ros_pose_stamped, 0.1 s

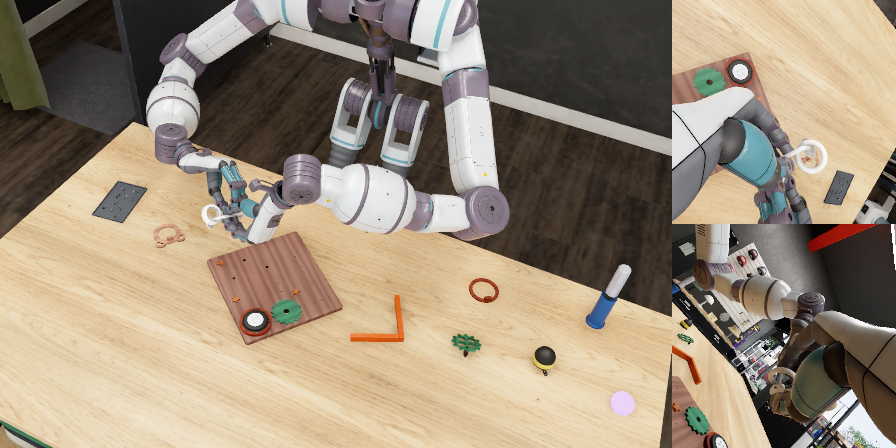R 591 -118 990, 50 67 -55, -5 65 76, 30, tips 21 33 153, 30 83 154, 6 83 154. L 639 -91 1016, -23 -89 -38, -43 -26 86, 1, tips 22 -49 152, 30 -69 154, 6 -71 153. Base. Camera 1550 543 2149, -64 -26 -72, -43 90 5
right_pose: {position: {x: 0.5912, y: -0.1182, z: 0.9905}, orientation: {x: 0.088, y: 0.875, z: 0.408, w: 0.246}}
right_gripper: {position: 0.0300}
right_thumb: {thumb_x: 0.0211, thumb_y: 0.0327, thumb_z: 0.1530}
right_index: {index_x: 0.0302, index_y: 0.0832, index_z: 0.1541}
right_middle: {middle_x: 0.0058, middle_y: 0.0831, middle_z: 0.1542}
left_pose: {position: {x: 0.6394, y: -0.0914, z: 1.0157}, orientation: {x: 0.794, y: -0.249, z: 0.031, w: 0.554}}
left_gripper: {position: 0.0009}
left_thumb: {thumb_x: 0.0221, thumb_y: -0.0488, thumb_z: 0.1516}
left_index: {index_x: 0.0298, index_y: -0.0692, index_z: 0.1538}
left_middle: {middle_x: 0.0060, middle_y: -0.0709, middle_z: 0.1530}
base: {forward: 0.0000, left: 0.0000, turn_left: 0.000}

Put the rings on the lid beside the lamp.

right_pose: {position: {x: 0.5822, y: -0.1283, z: 1.0001}, orientation: {x: 0.087, y: 0.875, z: 0.408, w: 0.246}}
right_thumb: {thumb_x: 0.0213, thumb_y: 0.0325, thumb_z: 0.1531}
right_index: {index_x: 0.0302, index_y: 0.0833, index_z: 0.1540}
right_middle: {middle_x: 0.0058, middle_y: 0.0830, middle_z: 0.1542}
left_pose: {position: {x: 0.6447, y: -0.0831, z: 1.0092}, orientation: {x: 0.793, y: -0.250, z: 0.031, w: 0.555}}
left_gripper: {position: 0.0000}
left_thumb: {thumb_x: 0.0246, thumb_y: -0.0608, thumb_z: 0.1475}
left_index: {index_x: 0.0292, index_y: -0.0587, index_z: 0.1498}
left_middle: {middle_x: 0.0062, middle_y: -0.0679, middle_z: 0.1514}
